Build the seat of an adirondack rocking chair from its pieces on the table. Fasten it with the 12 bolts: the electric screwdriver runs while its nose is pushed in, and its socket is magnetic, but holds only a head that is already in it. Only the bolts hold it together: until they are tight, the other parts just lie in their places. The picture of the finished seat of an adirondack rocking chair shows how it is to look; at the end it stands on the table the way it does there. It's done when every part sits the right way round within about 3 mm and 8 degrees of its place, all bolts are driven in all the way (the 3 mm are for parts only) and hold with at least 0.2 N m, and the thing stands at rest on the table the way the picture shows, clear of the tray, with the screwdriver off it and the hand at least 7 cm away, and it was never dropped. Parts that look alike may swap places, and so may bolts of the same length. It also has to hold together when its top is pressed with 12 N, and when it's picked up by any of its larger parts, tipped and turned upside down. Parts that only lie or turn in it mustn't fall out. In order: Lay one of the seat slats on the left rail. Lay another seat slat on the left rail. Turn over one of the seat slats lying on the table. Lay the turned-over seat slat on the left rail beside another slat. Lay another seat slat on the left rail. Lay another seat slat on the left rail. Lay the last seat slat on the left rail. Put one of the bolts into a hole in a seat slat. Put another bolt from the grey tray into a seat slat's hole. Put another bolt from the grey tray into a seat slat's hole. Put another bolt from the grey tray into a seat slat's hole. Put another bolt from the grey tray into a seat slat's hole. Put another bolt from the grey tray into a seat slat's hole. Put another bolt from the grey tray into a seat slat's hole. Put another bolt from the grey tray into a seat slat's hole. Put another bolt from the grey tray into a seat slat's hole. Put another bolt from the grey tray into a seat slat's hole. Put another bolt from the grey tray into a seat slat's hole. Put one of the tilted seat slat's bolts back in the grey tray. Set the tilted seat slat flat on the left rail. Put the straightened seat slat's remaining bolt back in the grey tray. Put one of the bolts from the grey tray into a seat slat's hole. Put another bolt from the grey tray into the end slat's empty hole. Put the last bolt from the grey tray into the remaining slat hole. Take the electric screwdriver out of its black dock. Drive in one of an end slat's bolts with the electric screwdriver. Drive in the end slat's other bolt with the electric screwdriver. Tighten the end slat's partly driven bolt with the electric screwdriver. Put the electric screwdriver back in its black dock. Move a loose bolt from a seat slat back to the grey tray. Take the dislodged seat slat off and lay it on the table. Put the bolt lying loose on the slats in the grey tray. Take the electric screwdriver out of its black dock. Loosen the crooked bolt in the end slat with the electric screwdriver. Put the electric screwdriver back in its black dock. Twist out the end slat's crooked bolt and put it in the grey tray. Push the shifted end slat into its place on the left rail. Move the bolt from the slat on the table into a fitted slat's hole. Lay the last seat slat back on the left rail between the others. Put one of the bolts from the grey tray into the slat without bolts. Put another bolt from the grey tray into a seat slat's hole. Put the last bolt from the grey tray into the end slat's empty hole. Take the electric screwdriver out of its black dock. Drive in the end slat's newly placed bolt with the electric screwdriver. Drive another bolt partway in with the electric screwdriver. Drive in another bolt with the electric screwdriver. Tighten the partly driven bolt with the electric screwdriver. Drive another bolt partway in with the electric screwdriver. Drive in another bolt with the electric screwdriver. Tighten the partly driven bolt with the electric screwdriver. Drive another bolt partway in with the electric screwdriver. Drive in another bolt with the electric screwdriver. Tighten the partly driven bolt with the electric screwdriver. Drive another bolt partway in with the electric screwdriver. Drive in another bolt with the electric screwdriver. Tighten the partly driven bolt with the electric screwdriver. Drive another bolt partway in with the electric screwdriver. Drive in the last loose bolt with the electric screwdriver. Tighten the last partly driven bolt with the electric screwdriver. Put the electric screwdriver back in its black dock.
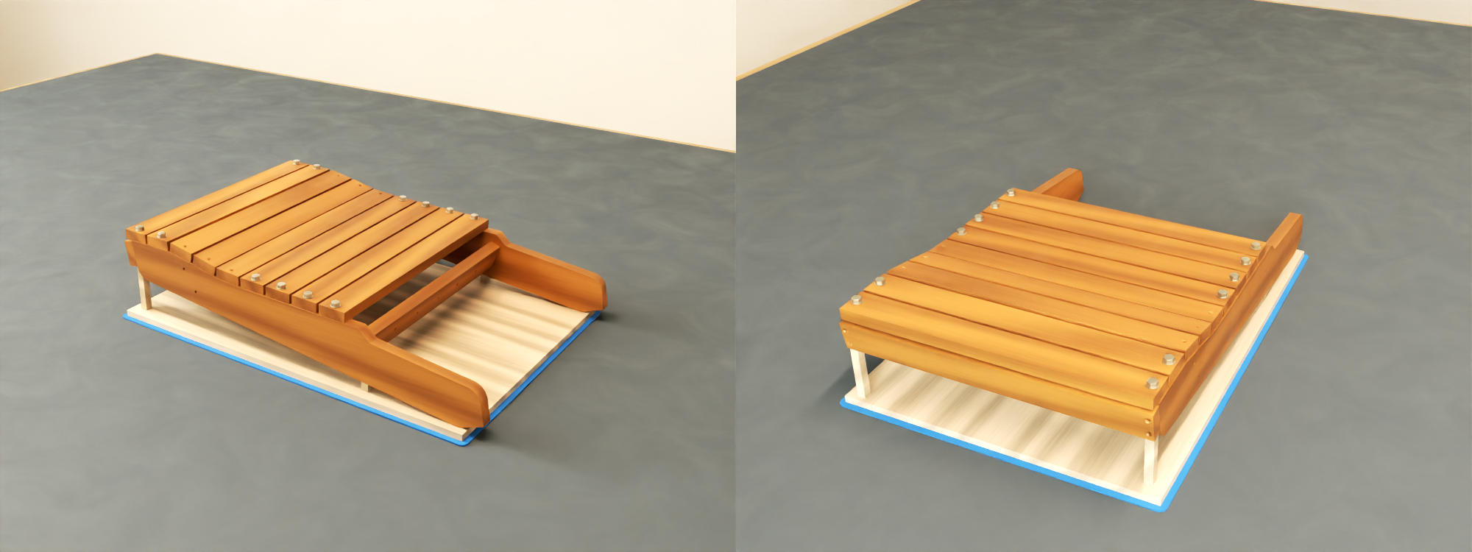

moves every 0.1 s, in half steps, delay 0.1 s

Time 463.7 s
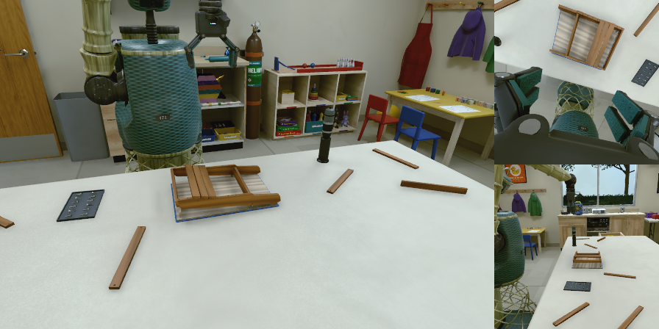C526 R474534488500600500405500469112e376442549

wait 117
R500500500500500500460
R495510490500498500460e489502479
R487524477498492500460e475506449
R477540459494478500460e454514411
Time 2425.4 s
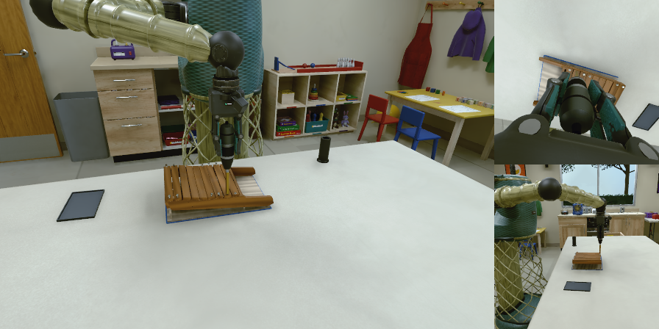C526 R488575437500600500403500474035e376495476

hold
hold
hold
hold
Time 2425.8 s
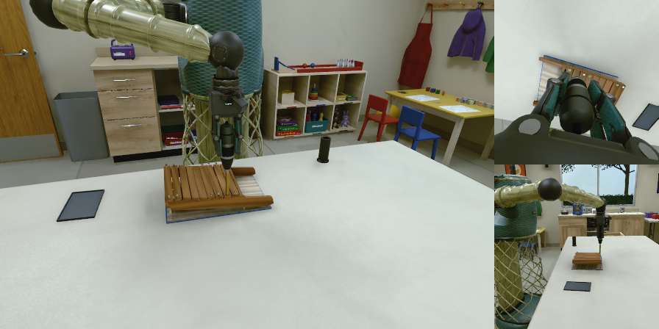C526 R488575437500600500403500474035e376495476

R500502500
R500494500
R500484500
R502486500
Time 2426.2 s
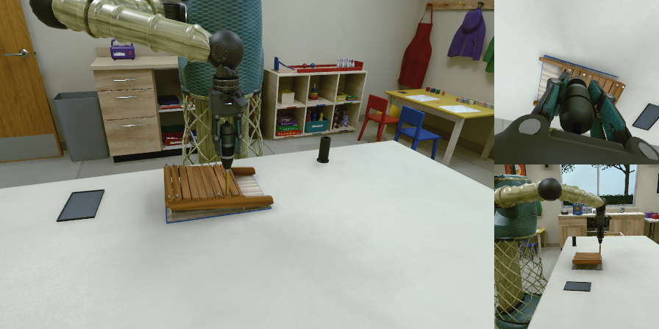C526 R488575436500600500403500474035e376495476

hold
hold
R500496500
hold
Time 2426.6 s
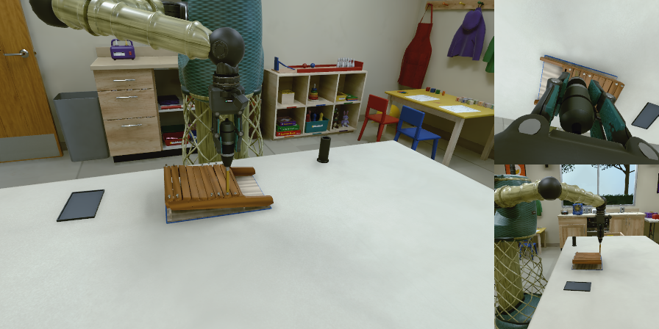C526 R488573436500600500403500474035e376494476

hold
hold
hold
hold
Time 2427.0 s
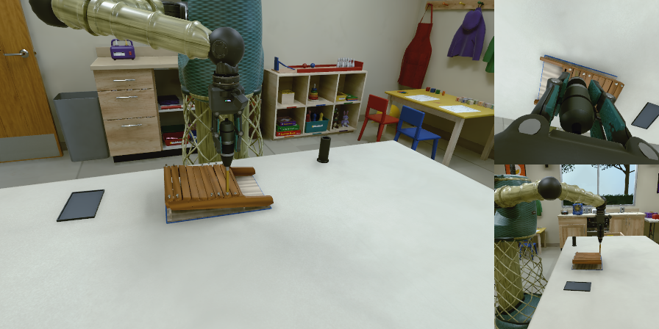C526 R488573436500600500403500474035e376494476

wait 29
R498494504
R495484514
R490476531
R484478557e469492512
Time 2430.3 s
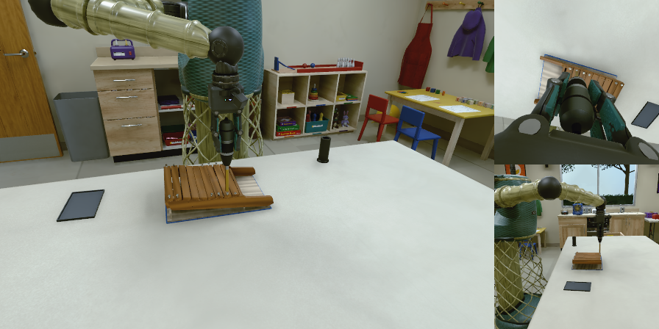C526 R487572438500600500403500474035e375493476

R477488578
R471496588
R470498590
R470500592
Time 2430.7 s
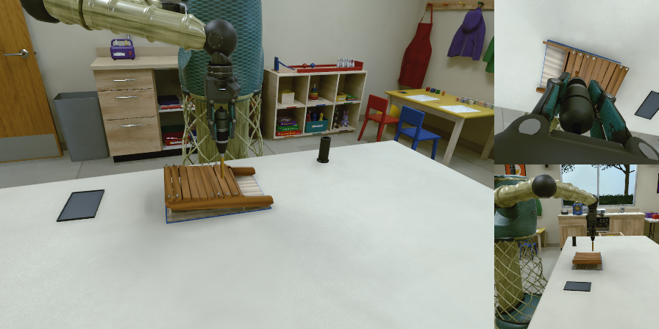C526 R482570452500600499403500475035e367491479

R470498590e461502516
R469498588
R473502578
R480510559
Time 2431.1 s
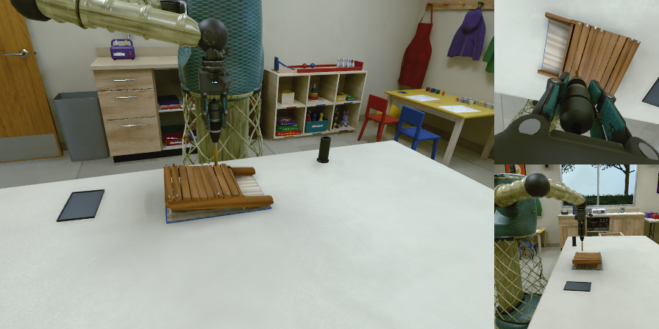C526 R476569472500600499403500474035e358490483

R488510537
R495506516
hold
hold
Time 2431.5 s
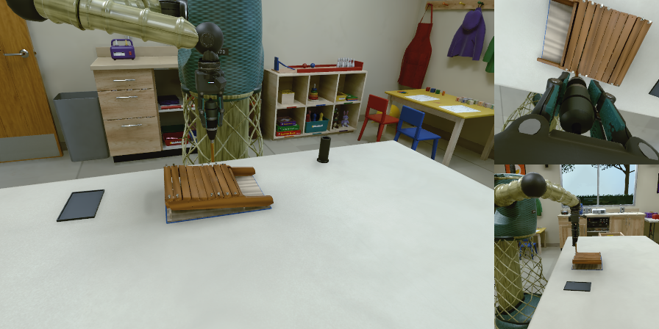C526 R473572481500600500403500474035e355491485

hold
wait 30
R502498502
R506496506
R513492509
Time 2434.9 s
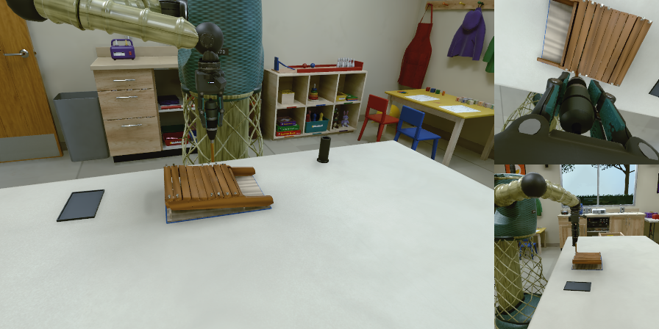C526 R473572481500600500403500474035e355491485

R513498509
R510506507
R506508506
R502504502
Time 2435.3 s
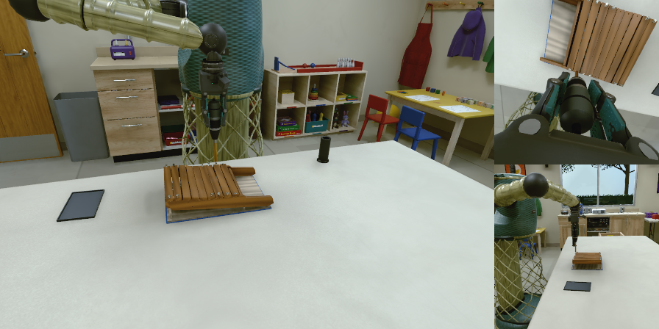C526 R475572482500600500403500474035e357491484

R500502500
R500502500
hold
R500500502
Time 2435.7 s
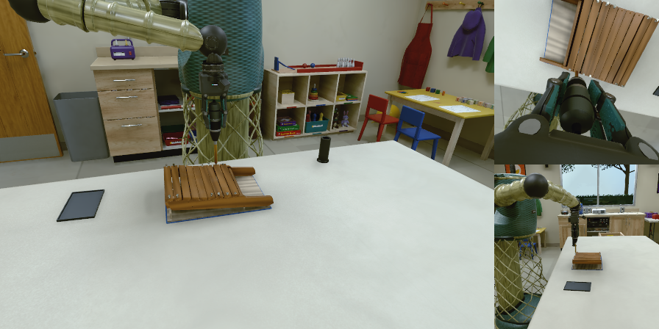C526 R475574482500600500403500474035e357491483

R500498500
R500498498
R502498498
R504498498
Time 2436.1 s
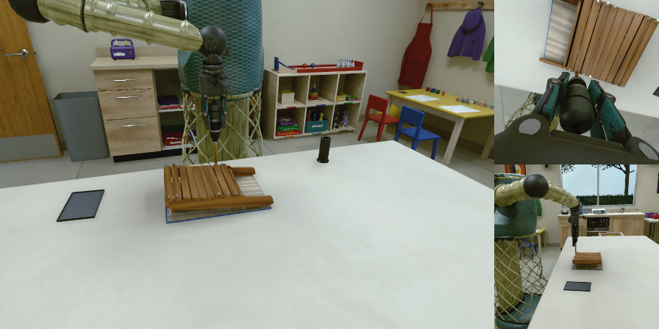C526 R475574482500600500403500474035e357491483

R504498500
R504498502
R502498504
R500498506
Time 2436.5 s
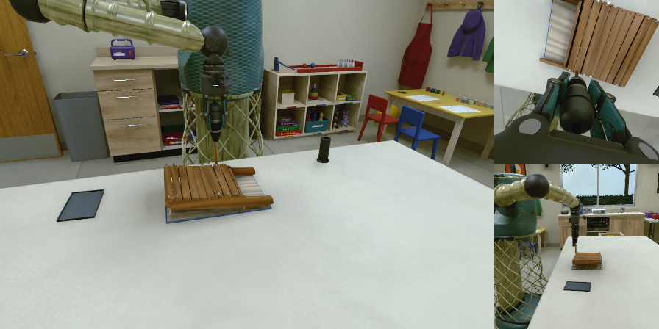C526 R476574482500600500403500474035e358491483

R498498504
R498498502
R498498500
hold
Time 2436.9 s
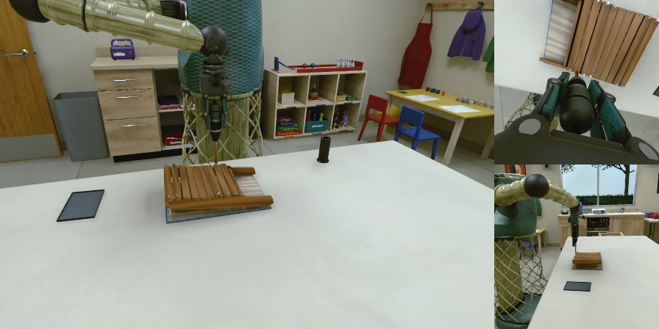C526 R475574483500600500403500474035e358491483

R500498498
R502500500
hold
R502502502
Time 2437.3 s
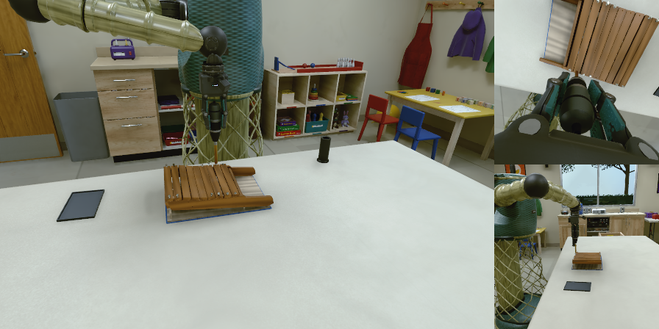C526 R475574482500600500403500474035e357491483

R500504500
R500506500
hold
hold
